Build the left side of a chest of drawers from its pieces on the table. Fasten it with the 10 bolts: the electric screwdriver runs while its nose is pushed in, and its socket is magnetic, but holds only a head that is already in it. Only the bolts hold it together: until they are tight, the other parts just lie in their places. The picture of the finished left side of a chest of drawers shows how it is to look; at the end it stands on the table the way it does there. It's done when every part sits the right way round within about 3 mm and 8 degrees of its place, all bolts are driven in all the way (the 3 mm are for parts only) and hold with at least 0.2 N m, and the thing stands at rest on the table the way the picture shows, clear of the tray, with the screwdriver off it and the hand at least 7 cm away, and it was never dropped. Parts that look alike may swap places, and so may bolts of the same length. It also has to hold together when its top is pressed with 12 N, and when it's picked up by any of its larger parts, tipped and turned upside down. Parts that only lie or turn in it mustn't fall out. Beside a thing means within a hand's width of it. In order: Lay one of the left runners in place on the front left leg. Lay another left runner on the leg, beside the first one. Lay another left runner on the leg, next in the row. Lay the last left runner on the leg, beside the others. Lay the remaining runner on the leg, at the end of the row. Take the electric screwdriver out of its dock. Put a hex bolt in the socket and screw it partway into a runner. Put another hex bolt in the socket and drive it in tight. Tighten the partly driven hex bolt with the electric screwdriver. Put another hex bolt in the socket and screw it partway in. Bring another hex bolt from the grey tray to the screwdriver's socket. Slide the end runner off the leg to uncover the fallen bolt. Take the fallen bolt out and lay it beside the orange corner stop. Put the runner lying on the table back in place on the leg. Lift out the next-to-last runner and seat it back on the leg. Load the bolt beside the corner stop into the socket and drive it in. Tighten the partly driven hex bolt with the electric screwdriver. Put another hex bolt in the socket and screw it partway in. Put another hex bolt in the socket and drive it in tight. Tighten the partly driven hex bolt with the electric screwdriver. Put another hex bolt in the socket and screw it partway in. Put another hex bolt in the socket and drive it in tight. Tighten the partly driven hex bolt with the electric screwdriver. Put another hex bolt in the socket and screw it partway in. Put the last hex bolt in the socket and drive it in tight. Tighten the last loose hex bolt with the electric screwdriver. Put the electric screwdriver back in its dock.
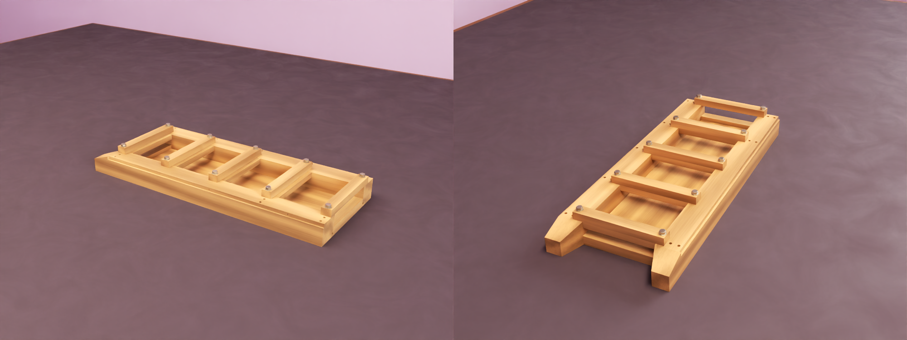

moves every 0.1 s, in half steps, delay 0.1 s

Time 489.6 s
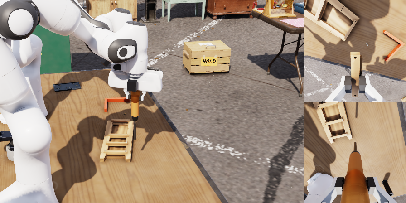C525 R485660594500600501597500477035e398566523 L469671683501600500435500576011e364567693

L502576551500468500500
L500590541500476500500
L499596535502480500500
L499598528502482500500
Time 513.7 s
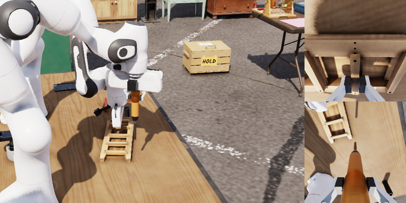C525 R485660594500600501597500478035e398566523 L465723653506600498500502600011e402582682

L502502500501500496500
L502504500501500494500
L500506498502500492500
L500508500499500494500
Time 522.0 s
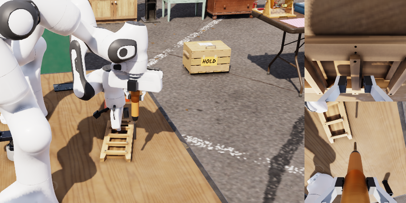C525 R485660594500600501597500478035e398566523 L465724653512599499500501600027e401582678

L500470510500494502500
L504466521498484502500
L507468538497474504500
L509472559497462506500
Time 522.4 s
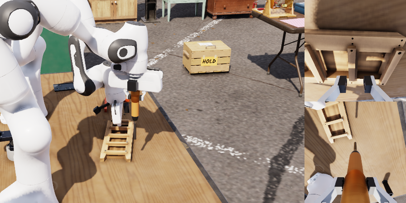C525 R486660594500600501597500477035e398566523 L466718656511599499492502600027e396578682

L511478571497454506484
L509486579497448506500
L508492583497444506500
L510498585497442506500
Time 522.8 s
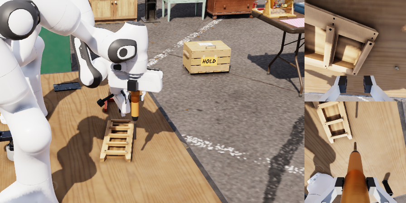C525 R485660594500600501597500477035e398566523 L468714672507600500457503590013e393576687

L510506583499444506500
L506518583500446508500
L504528576501450506500
L502538565501456504500
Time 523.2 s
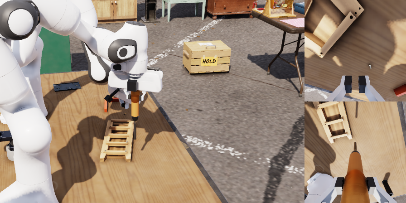C525 R485660594500600501597500478035e398566523 L469716690502600500424502565011e397578691

L502544553500466502500
L501542537500478502500
L500536522502488500500
L502524509
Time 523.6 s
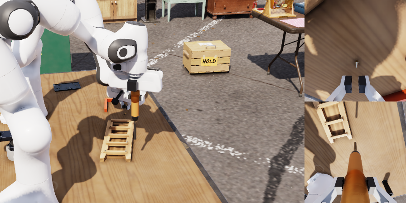C525 R485660594500600501597500478035e398566523 L470725700500600500411500545011e404583693

L502516502
L500506500500500500500
hold
L500500500
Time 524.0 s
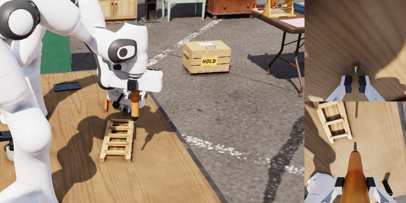C525 R485660594500600501597500478035e398566523 L470728701500600501410500544011e406584693

hold
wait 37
L500504500
L498510500
L498512500
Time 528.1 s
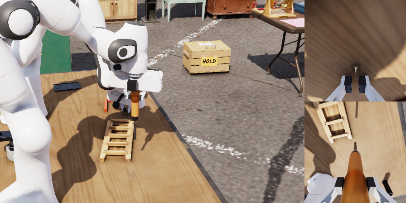C525 R485660594500600501597500477035e398566523 L470729701500600501410500545011e407585692

L500508500
L500506500
L500506500
L500506498
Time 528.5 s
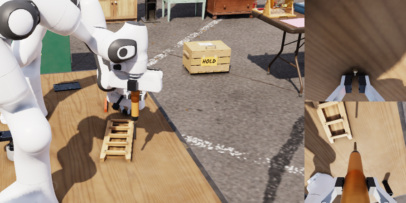C525 R485660594500600501597500478035e398566523 L470730701500600501410500545011e408586693

L500504498
L500504500
hold
hold
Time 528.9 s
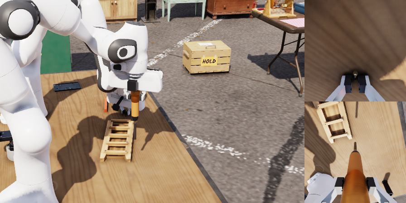C525 R485660594500600501597500478035e398566523 L470731701500600501410500545010e409587693

hold
L500502500
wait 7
Le502502492
hold
hold
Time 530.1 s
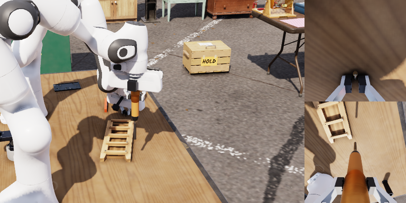C525 R485660594500600501597500478035e398566523 L470731701500600500411500545011e409587692

L500502500
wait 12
L500498500
L500496500
hold
L500500500
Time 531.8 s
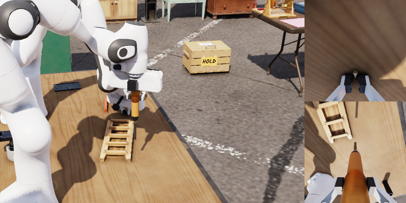C525 R485660594500600501597500478035e398566523 L470731701500600501410500545011e408586692

hold
L500502500
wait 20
L500500500500500500490
hold
hold
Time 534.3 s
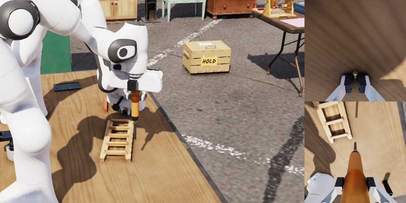C525 R485660594500600501597500478035e398566523 L470731701500600501410500545011e409586692

L500496500
L500490500
L500480500
L500472500
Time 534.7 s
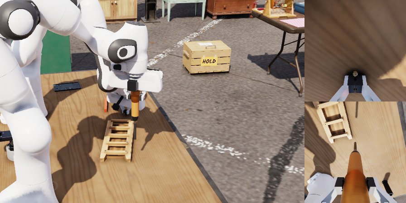C525 R485660594500600501597500478035e398566523 L470730701500600501410500545002e407585692

L500478498
L500490500
hold
hold
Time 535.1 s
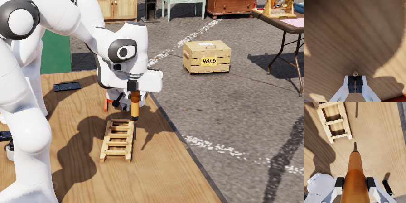C525 R486660594500600501597500477035e398566523 L470726700500600501411500545002e405583691

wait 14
R500498502
R498496510 L500496500498498500500
R493492523 L498490500496496499500
R489490545 L496482497486492497500
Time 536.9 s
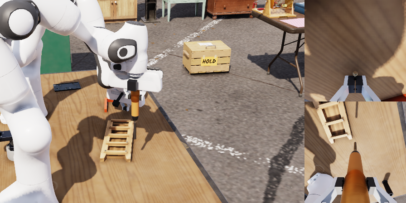C525 R485660596500600501597500477035e399566524 L470725701500600500410500544002e404583692

R485490566 L495478493476488495500
R481488586 L493472493465482493500e473482544
R477484597 L487470491454478493500
R472480601 L483470491446474494500
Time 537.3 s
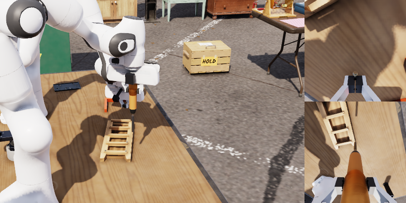C525 R482658611500600501597500477035e405567529 L468720699506598481406512533002e398579701

R469480598 L484470487442472495500
R471482596 L487468485439474498500
R471484598502500500500 L486466487439476500500
R473482599 L485466491438478502500
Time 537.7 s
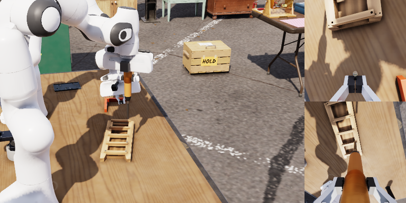C525 R475654632500600501597500477035e413568537 L465714697516582445403523506002e392577708

R471480598 L485466491438480504500
R472482601 L485466493436484506500
R472482601500500500500 L483466493435486508500
R470482602 L485468493437488510500
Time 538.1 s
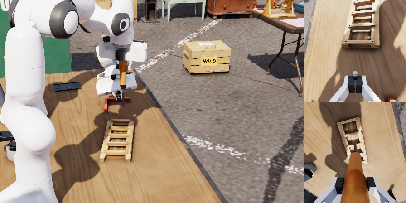C525 R469650654500600501597500477035e423573548 L461707695524552418403517482002e392579717

R470480604 L488470489441490509500
R474482603 L490478486454494507500
R476484601 L493484484464496505500
R479490590 L497490485477498504500
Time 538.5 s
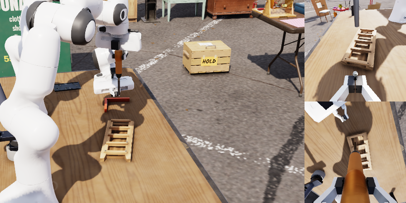C525 R463646676500600500597500477035e431583563 L459701692527521406404502472002e394584725

R482496574 L500498488
R488504551
R492510531 L500500498
R497512516
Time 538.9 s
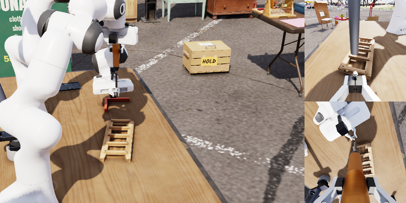C525 R459646690500600500597500477035e433591573 L459701690528514405404499472002e395585726

R499510506
hold
hold
hold
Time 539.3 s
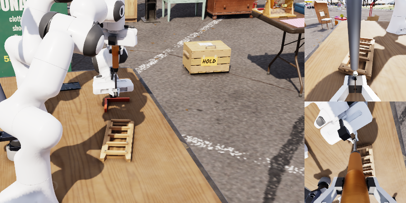C525 R459649691500600501597500477035e433592574 L459701690528514405404499472002e395584726

hold
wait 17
R500500500
R498508498
R499518494
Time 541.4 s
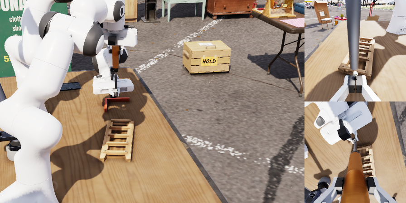C525 R459649691500600501597500477035e433592573 L459701690528514405404499472002e395584726

R499518494
R501512496
R500506500
R500504500
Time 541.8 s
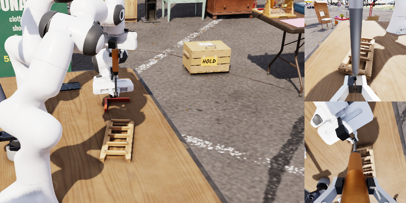C525 R459653690500600501597500477035e433591573 L459701690528514405404499472002e395584726

R500502500
R500502500
R500504500500508500500
R500502500500520500500
R500502500500528500500
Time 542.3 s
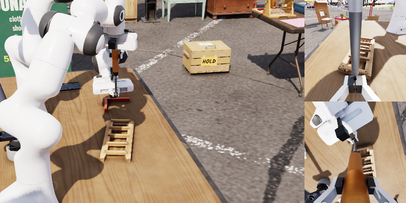C525 R459653690500600501596501472035e433591573 L459701690528514405404499472002e395585726

R498502500500528500500
R498502500500526498500
R500502500500526500500
R502502500500528500500
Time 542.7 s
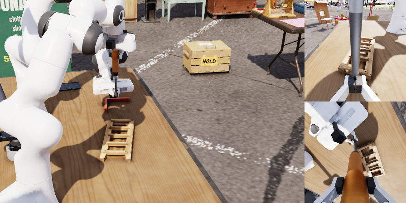C525 R459653690500600501588500453035e432591573 L459701690528514405404499472001e395585726

R500502500500528500500
R498502500500526498500
R500502500500526500500
R502502500500528500500
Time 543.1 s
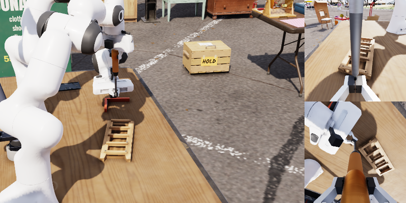C525 R459653690500600501576500436035e432591573 L459701690528514405404499472001e395585726

R500502500500528500500
R498500500500526498500
R498498500500526498500
R500498502500526500500
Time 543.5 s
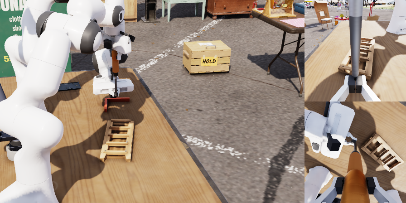C525 R459653690501600501561500421035e431590573 L459701690528514405404499472002e395584726

R502498500500526500500
R500498500500528500500
R500498500500528500500
R500498500500526500500
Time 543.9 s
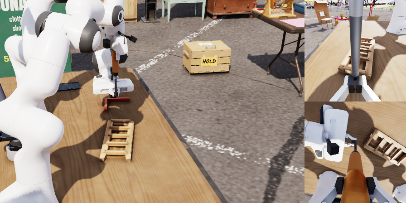C525 R459653690501600501543500410035e430590574 L459701690528514405404499472002e395584726

R500498500500526500500
R500498500500526500500
R500498500500526500500
R498498500500512498500
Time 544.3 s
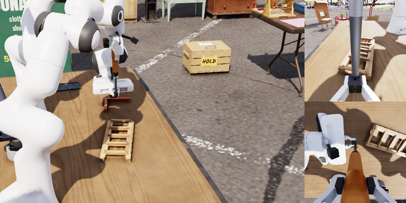C525 R459653690500600501524500403035e429590574 L459701690528514405404499472001e395584726

R498500502500494498500
R500500500500486500500
R502500500500486500500
R500500500500488500500
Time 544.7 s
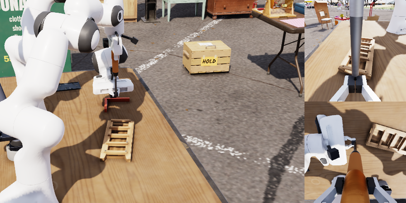C525 R459653690501600501527500404035e429590574 L459701690528514405404499472001e395584726

R500500500500490500500
R500500500500494500500
hold
hold
